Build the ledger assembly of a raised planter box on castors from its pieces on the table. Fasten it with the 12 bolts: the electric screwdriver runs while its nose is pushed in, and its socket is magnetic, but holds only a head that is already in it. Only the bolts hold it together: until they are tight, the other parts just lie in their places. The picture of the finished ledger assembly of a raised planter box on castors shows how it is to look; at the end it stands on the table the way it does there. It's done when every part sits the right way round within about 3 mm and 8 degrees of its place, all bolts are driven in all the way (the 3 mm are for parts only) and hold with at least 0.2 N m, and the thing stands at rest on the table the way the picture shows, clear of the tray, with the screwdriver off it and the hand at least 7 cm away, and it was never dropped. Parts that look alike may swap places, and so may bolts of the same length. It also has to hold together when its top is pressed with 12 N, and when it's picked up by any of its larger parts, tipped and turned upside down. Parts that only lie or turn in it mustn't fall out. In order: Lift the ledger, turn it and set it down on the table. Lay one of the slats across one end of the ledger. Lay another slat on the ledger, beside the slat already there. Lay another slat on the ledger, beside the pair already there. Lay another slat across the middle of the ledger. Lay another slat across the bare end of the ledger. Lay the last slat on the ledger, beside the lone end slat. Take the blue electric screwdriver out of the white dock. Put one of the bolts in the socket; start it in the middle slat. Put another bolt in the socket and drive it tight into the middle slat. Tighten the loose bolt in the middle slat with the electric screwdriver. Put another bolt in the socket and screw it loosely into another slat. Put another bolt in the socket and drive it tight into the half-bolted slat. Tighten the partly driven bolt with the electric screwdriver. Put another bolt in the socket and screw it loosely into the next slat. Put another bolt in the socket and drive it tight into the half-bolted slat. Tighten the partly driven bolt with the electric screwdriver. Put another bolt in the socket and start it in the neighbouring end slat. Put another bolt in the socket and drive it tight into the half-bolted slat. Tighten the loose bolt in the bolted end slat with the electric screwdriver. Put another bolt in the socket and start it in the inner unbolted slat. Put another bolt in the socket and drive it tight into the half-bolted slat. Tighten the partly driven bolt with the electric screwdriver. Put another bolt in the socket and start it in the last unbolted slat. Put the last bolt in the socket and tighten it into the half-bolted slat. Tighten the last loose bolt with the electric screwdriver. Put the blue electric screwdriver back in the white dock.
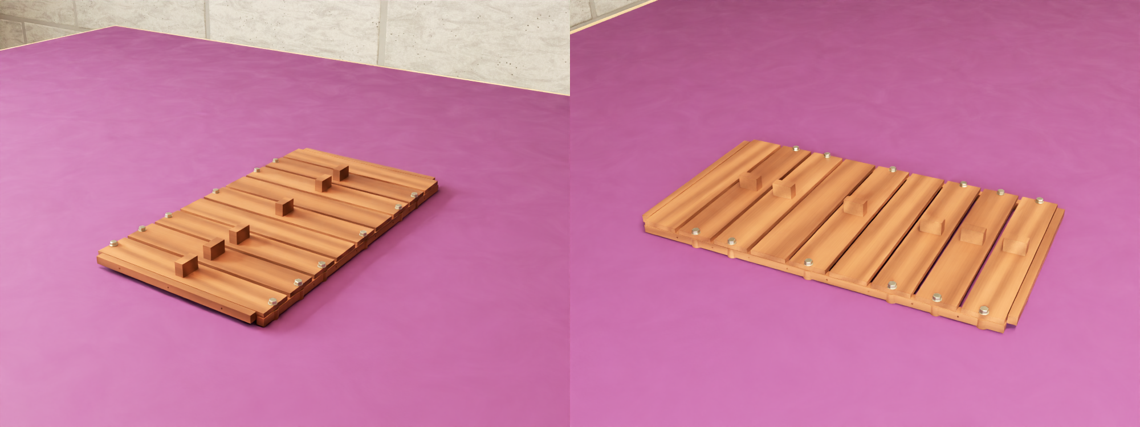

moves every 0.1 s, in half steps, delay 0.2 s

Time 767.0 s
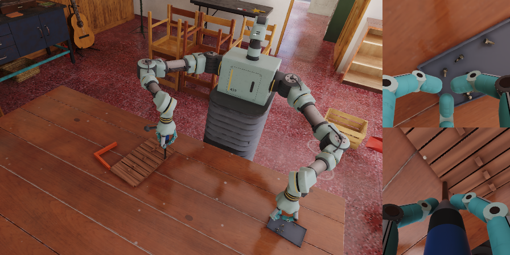C540 R487720480499600503520498598021t500481646i518505646m485510646e459654543 L616743399499600500583500444014t500515633i513493632m487493632e668676446

R499498504t498523488i478493488m523477480
R499496504t498522488m523477479
R499494504t498522488i478493488
Rt498523488
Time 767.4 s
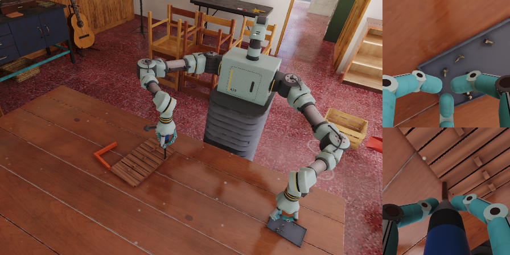C540 R487720480499600503521497598021t500481646i517506646m484509646e459654543 L616743399499600500583500444014t500515633i513493632m487493632e668676446

Rt498523487i478494488m523477480
Rt498522488m523477480
Rt498522487m522477480
Rt498523487
